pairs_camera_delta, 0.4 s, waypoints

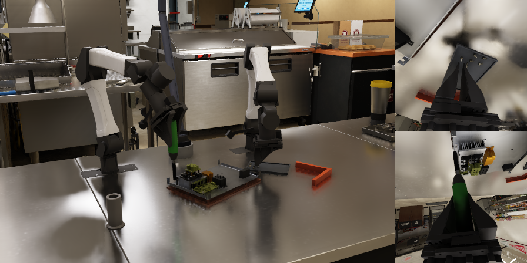R -78 33 1331, 53 83 -16, 60 -24 76, 30. L 210 111 1542, 10 96 25, 11 -26 96, 9. Camera 1307, -2 -96 -26

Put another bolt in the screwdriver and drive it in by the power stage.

R: position x=+2 y=+1 z=+1 rotation rx=-0.2 ry=+0.0 rz=+0.0 grip=-10 | L: position x=+1 y=+3 z=+0 rotation rx=+0.3 ry=+1.5 rz=+2.5 grip=-4
